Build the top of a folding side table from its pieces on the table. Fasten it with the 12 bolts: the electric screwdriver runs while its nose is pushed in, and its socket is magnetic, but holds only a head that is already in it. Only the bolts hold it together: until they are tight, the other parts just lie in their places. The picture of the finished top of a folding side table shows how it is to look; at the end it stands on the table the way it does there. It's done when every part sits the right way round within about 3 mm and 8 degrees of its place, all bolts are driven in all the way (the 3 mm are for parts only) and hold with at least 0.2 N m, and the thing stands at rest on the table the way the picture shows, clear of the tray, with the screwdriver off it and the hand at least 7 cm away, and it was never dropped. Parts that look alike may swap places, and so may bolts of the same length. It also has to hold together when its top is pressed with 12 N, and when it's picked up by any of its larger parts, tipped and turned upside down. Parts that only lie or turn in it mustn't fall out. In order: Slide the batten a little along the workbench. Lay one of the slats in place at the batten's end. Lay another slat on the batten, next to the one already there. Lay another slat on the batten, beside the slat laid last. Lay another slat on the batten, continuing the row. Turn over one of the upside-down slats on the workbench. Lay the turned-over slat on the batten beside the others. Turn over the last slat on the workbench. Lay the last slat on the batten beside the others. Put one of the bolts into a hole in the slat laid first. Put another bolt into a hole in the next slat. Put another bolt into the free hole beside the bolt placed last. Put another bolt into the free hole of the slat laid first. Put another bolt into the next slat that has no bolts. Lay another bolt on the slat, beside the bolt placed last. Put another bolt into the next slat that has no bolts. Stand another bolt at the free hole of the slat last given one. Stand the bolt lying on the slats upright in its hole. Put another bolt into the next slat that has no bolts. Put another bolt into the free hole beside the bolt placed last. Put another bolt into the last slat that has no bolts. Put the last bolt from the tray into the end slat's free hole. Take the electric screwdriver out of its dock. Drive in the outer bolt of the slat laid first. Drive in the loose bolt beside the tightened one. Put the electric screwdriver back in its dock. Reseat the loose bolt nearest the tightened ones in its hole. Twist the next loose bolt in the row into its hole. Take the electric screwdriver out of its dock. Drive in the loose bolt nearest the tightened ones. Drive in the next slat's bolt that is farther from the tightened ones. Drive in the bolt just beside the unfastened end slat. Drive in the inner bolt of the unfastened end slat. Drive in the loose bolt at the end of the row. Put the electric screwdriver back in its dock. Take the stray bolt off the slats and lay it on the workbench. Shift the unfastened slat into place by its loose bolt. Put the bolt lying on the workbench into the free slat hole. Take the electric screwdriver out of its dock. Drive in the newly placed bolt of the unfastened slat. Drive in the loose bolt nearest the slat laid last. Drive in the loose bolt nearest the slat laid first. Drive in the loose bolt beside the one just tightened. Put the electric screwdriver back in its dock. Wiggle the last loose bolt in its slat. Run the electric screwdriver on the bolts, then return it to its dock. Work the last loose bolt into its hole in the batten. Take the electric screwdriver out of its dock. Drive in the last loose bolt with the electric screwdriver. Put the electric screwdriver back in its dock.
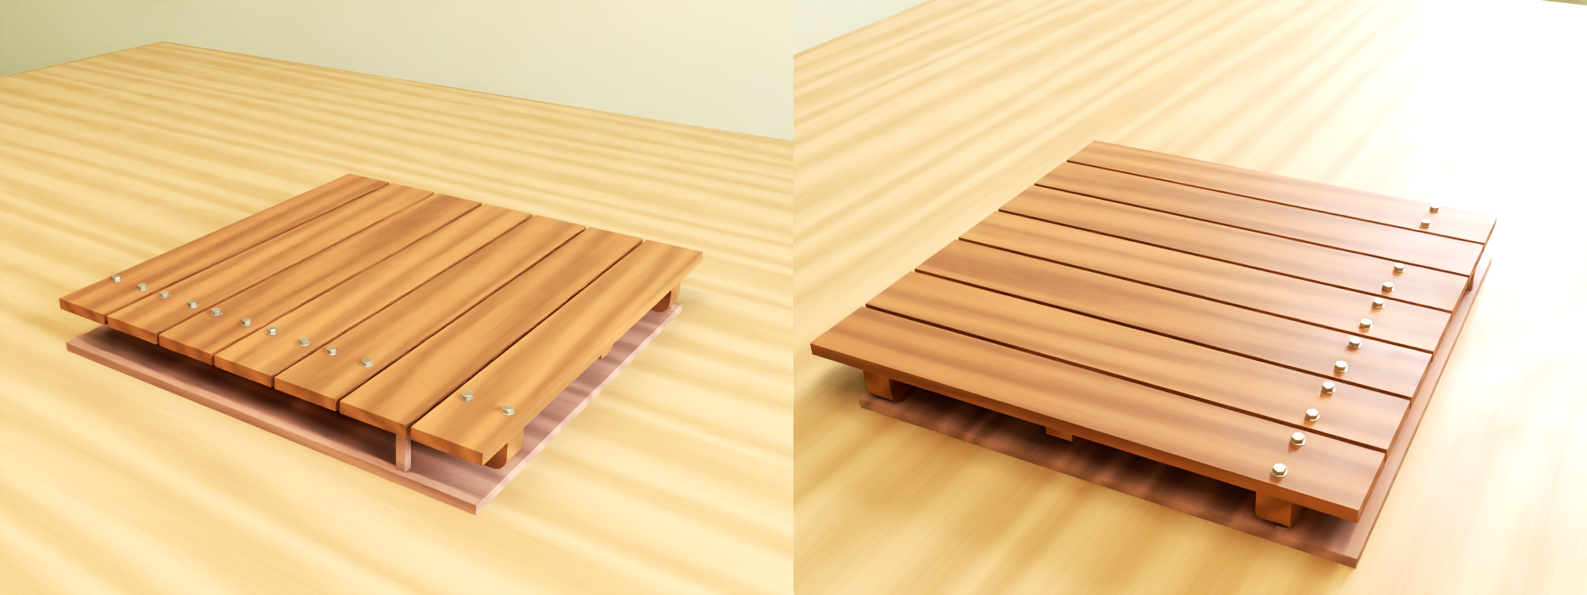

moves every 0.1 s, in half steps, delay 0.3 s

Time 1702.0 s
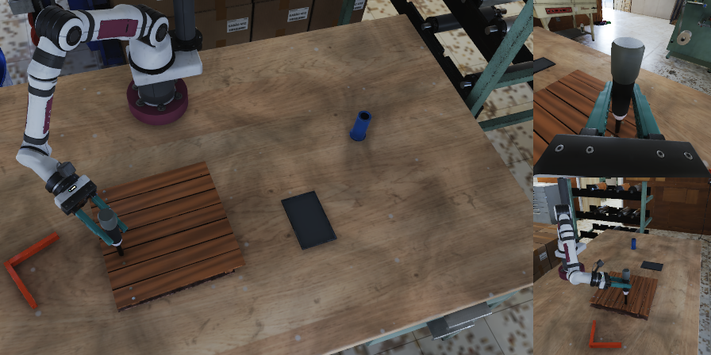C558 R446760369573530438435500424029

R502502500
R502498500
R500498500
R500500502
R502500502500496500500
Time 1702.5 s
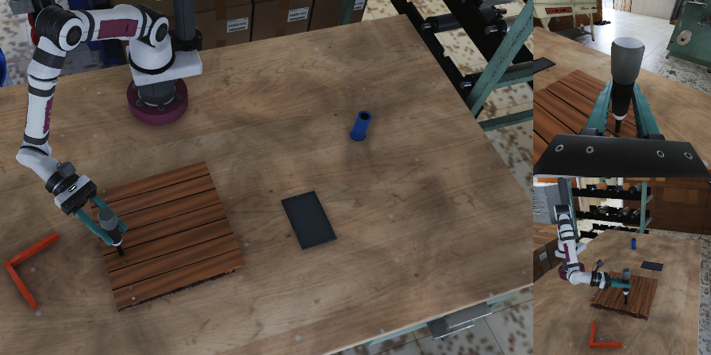C558 R446759369573530438435500424029

R502500502500492500500
R502500502500492500500
R500498500
R500496500
hold
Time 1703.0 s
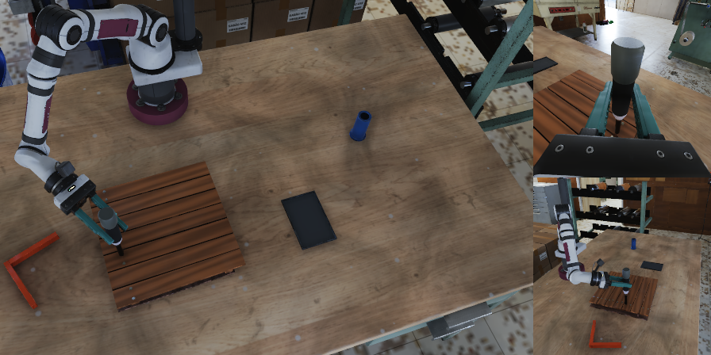C558 R446759369575530441438500421029

R500494500
hold
hold
hold
hold
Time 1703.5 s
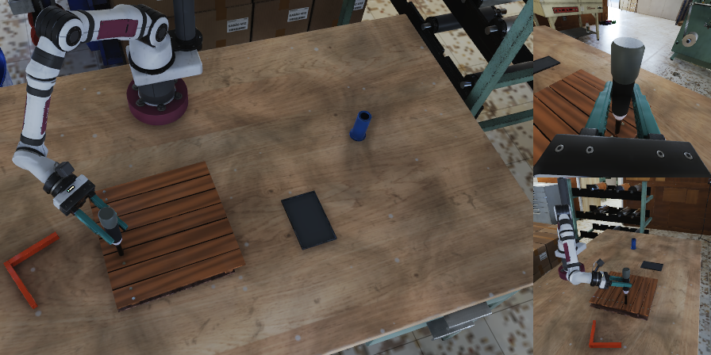C558 R446758369575530441439500421029

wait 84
R500494500
R500490500
R500486500
R498486502
R496490509500502500500
R493494518500506500500
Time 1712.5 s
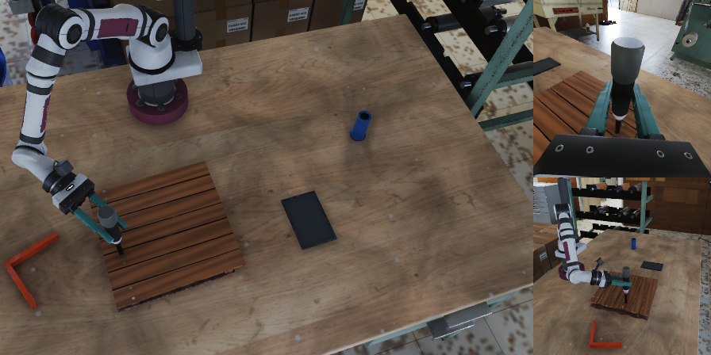C558 R446756369575530441439500421029

R493500519500506500500
R495504517500506500500
R498506511
R499508504
R500510502
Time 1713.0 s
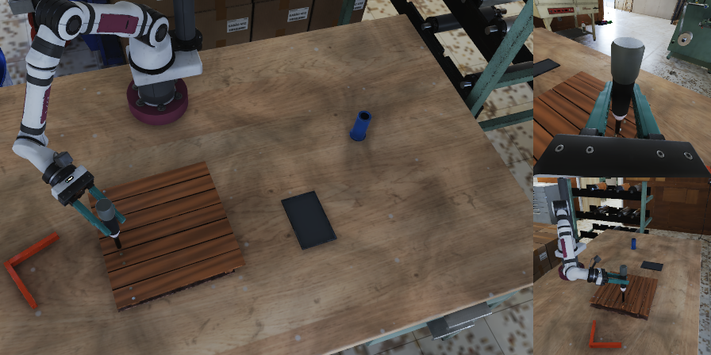C558 R444756373572530438435500424029

R500510500
R500508500
R500508500
R500508500
R502510500
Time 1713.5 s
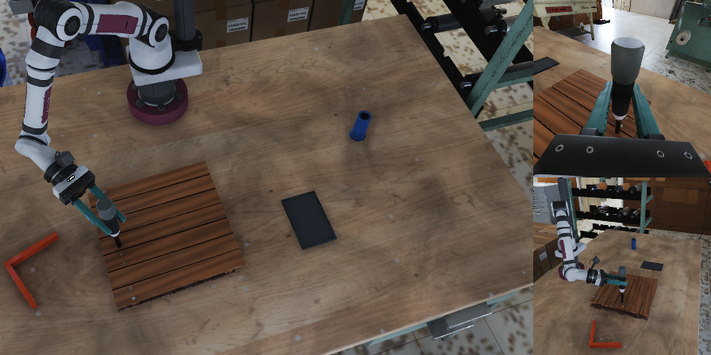C558 R444758373572530438435500424029

hold
hold
hold
hold
hold
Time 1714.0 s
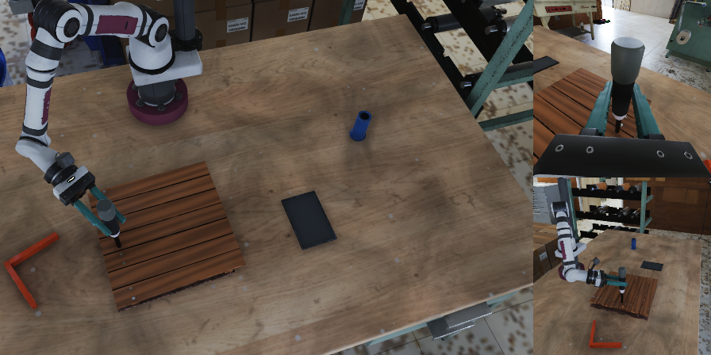C558 R444758373572530438435500424029

hold
R500506500
hold
hold
R502506502
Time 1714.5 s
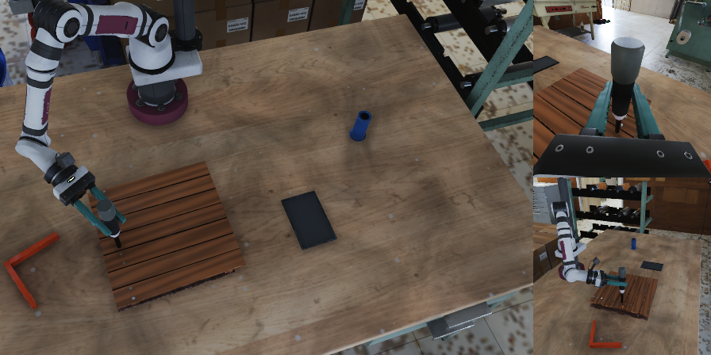C558 R444758373572530438435500424029

hold
R502506500
hold
hold
hold
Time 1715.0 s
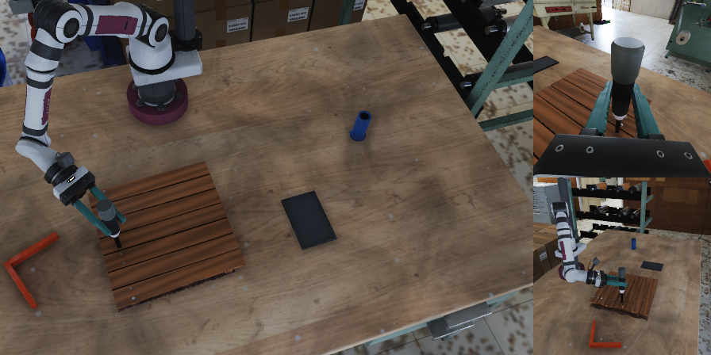C558 R444759373572530438435500424029

hold
R500506500
hold
hold
R502506500
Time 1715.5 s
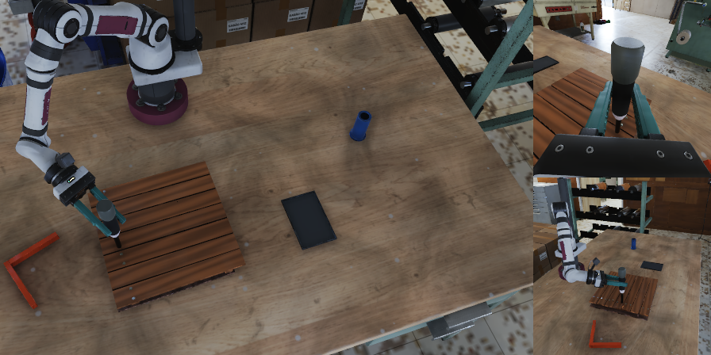C558 R444759373572530438435500424029

hold
hold
R500506502
hold
hold
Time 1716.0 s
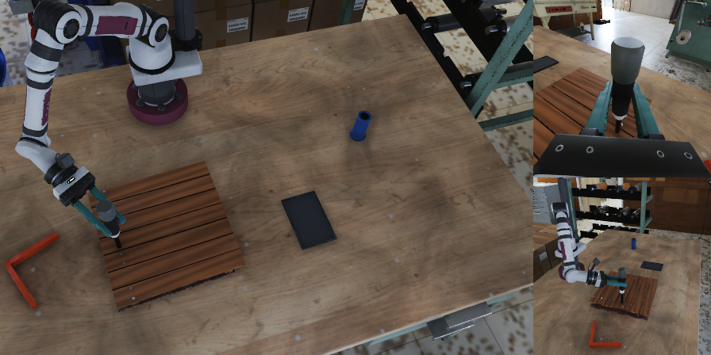C558 R444759373572530438435500424029

hold
R500506500
hold
hold
hold
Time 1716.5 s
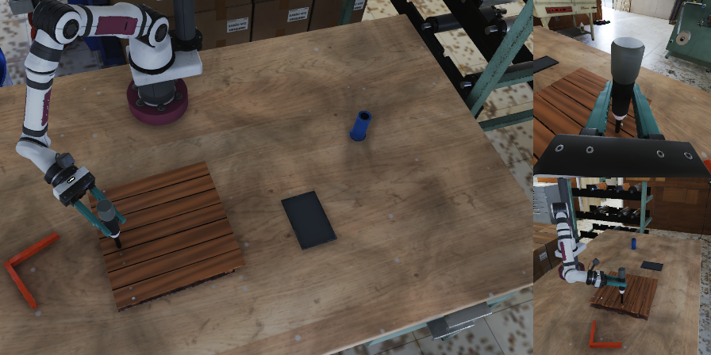C558 R444759373572530438435500424029

hold
R500506500
hold
hold
hold
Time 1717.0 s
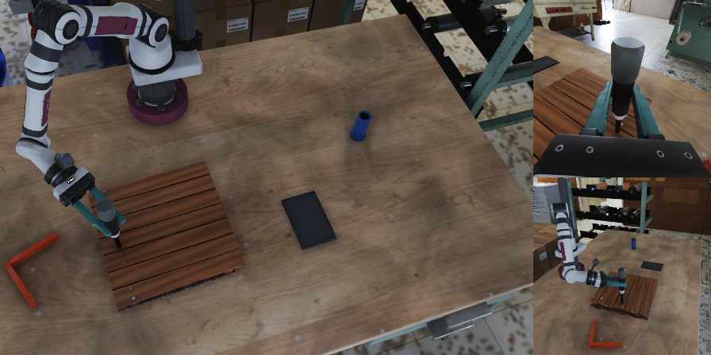C558 R444759373572530438435500424029

hold
hold
R500506500
hold
hold
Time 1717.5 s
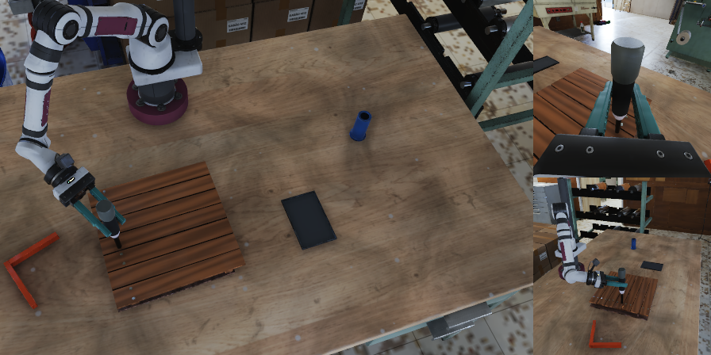C558 R444759373572530438435500424029

R500506500
R500504500500500500500
R500506500
hold
hold
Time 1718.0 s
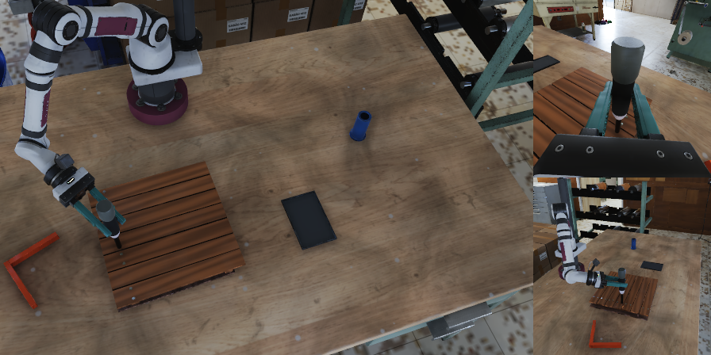C558 R444759373573530438435500424029

hold
hold
hold
hold
hold
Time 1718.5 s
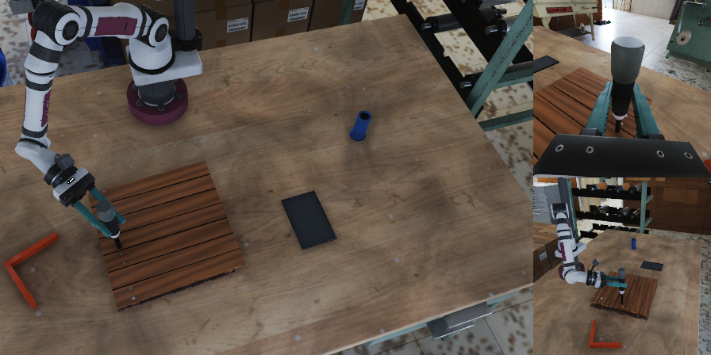C558 R444760373572530438435500424029

hold
hold
hold
hold
hold
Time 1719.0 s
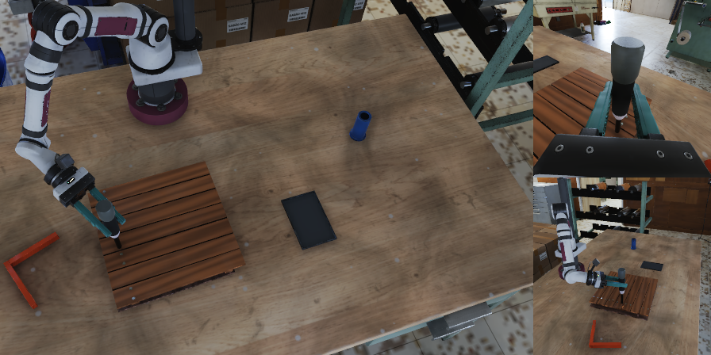C558 R444760373572530438435500424029

hold
hold
hold
hold
hold
hold
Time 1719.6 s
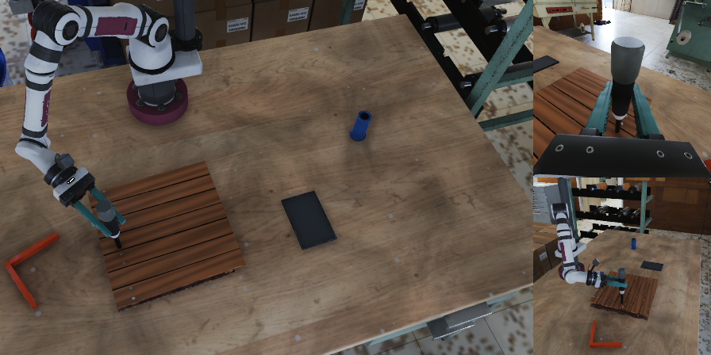C558 R444760373572530438435500424029

hold
hold
hold
hold
hold
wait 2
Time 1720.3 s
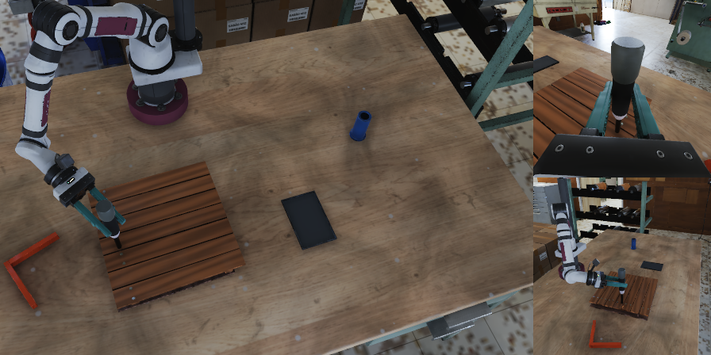C558 R444760373572530438435500424029

hold
hold
hold
hold
hold
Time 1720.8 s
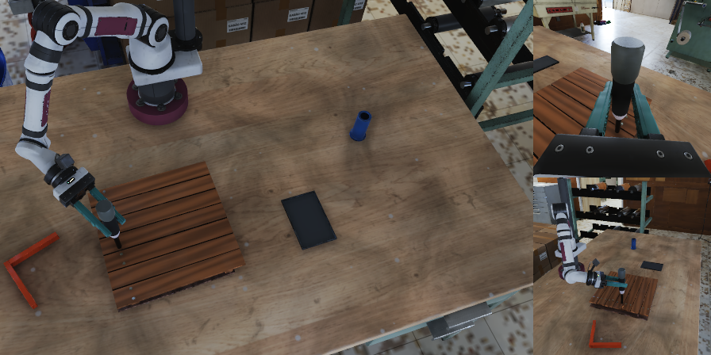C558 R444760373572530438435500424029

hold
hold
hold
hold
hold
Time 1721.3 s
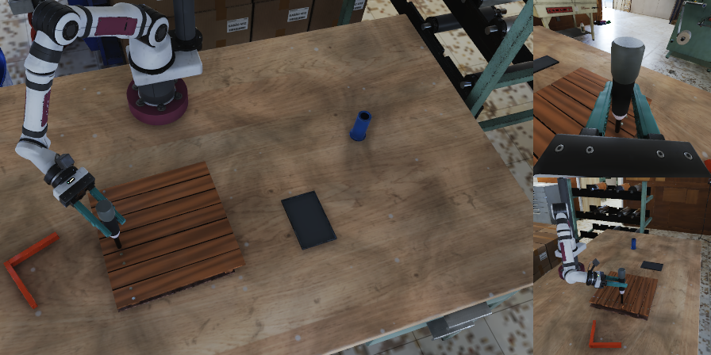C558 R444760373572530438435500424029

hold
hold
hold
hold
hold
hold
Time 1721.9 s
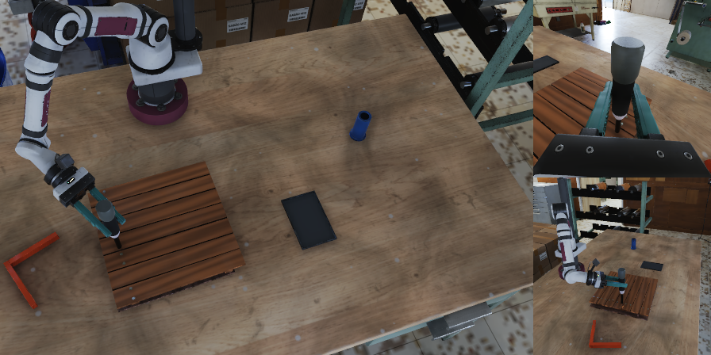C558 R444760373572530438435500424029

hold
hold
hold
hold
hold
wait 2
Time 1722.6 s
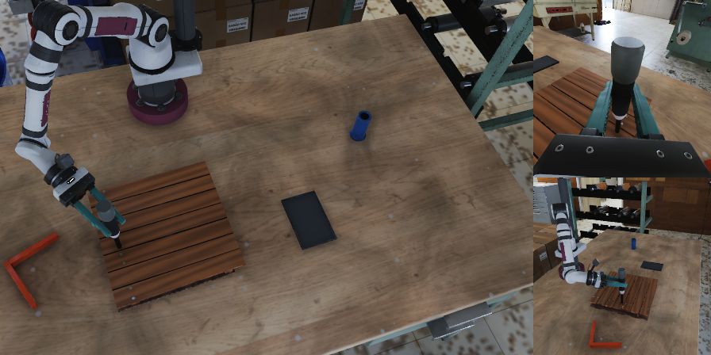C558 R444760373572530438435500424029

hold
hold
hold
hold
hold
hold
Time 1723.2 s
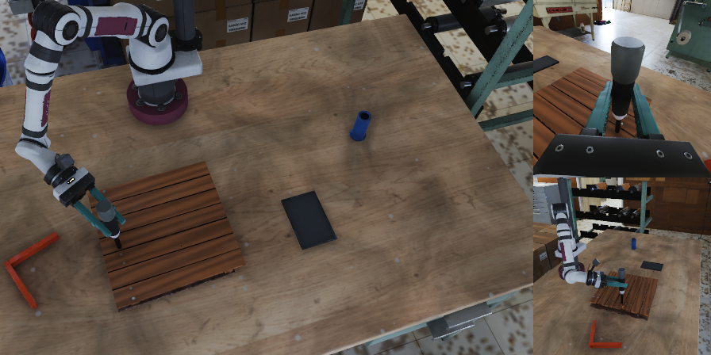C558 R444760373572530438435500424029

hold
hold
hold
hold
hold
hold
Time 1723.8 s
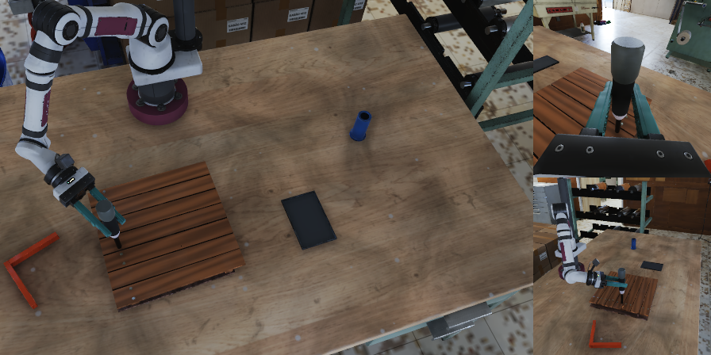C558 R444760373572530438435500424029

hold
hold
hold
hold
hold
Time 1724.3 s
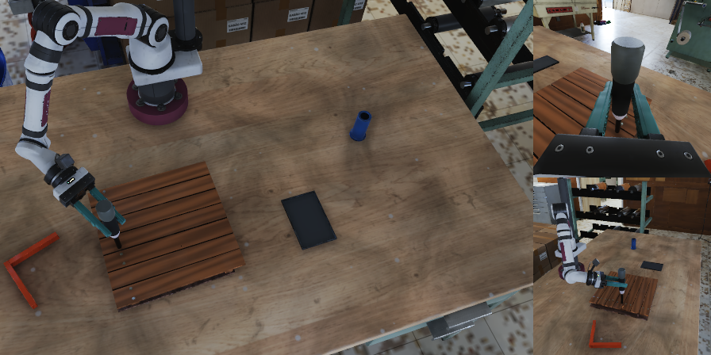C558 R444760373572530438435500424029

R502504500
R500500500
R500498500
R500498500
R502500500500496500500
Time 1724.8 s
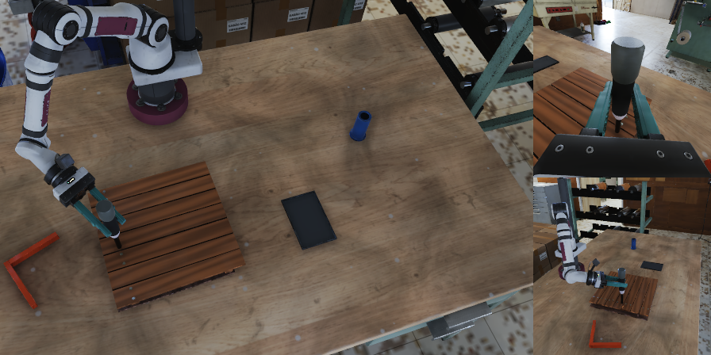C558 R444759373572530438435500424029

R502500502500492500500
R500500502500492500500
hold
R500498500
R500496500
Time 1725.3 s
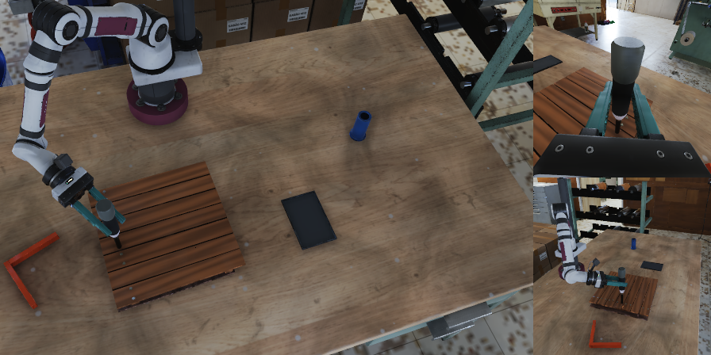C558 R444759374575530441438500421029

hold
R500496500
hold
hold
hold
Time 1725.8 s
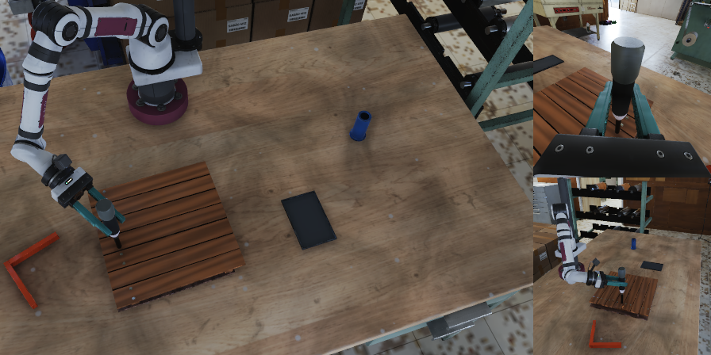C558 R444758374575530441439500421029

hold
hold
hold
hold
hold
hold
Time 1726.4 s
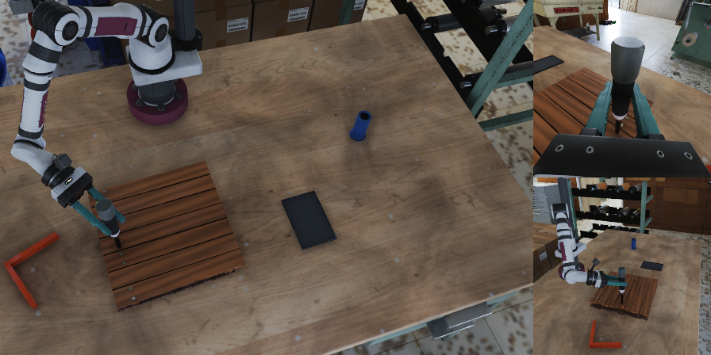C558 R444758374575530441438500421029

hold
hold
hold
hold
hold
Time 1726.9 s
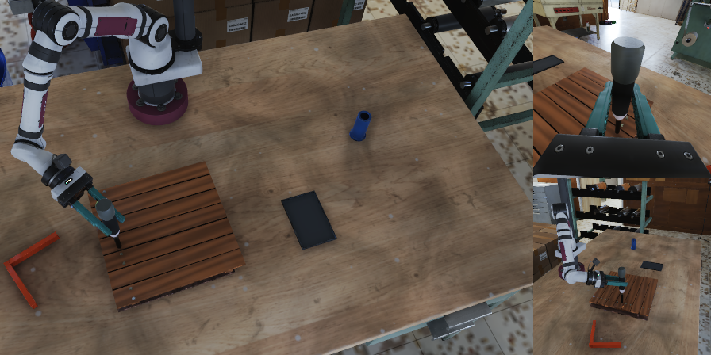C558 R444758374575530441438500421029

hold
hold
hold
hold
hold
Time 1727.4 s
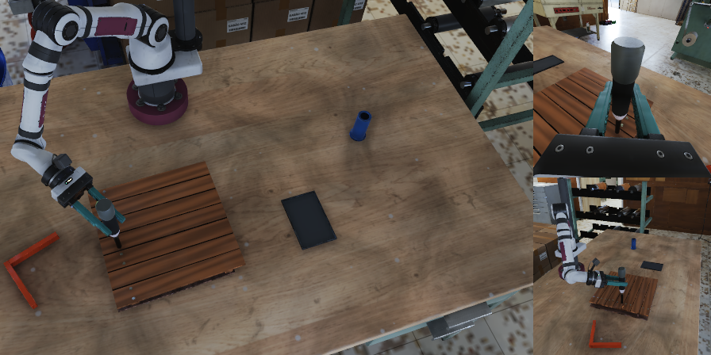C558 R444758374575530441438500421029

hold
hold
hold
hold
hold
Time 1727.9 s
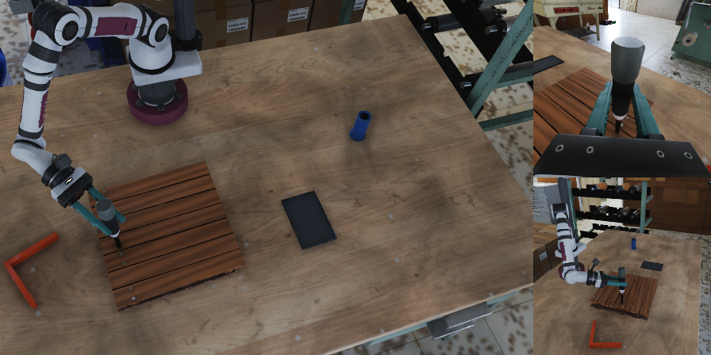C558 R444758374575530441438500421029

hold
hold
hold
hold
hold
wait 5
